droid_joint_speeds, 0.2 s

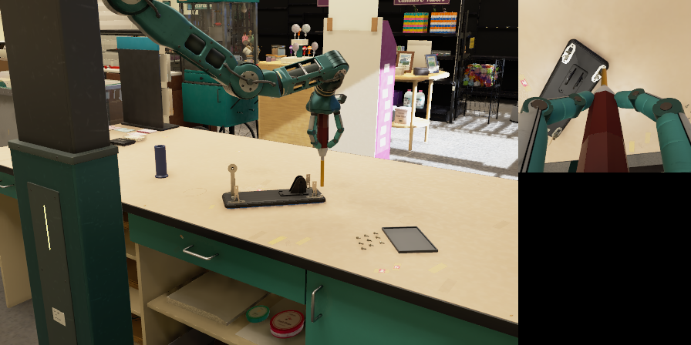R joints 30 47 56 40 -94 104, 589 -214 187, 1 0 -100, -62 -78 -1, 24, tips 0 -22 151, 18 11 151, -16 9 151. Torso joints 728. Base. Camera -717 -969 543, 76 58 -28, 60 -80 -1

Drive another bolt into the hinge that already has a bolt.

[0.00, 0.01, 0.00, 0.00, 0.00, 0.00, 0.94, 0.000, 0.000, 0.000, 0.000, 0.000, 0.000, 0.000, 0.000, 0.000, 0.000, 0.000, 0.000, 0.00]
